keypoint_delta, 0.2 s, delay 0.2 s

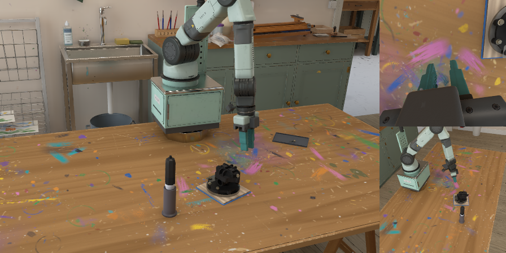R 236 675 1424, 10 99 -13, -68 -2 -73, 26. Camera 775, 1 39 92, 100 -4 0

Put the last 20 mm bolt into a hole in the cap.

R589495550469502525489502521
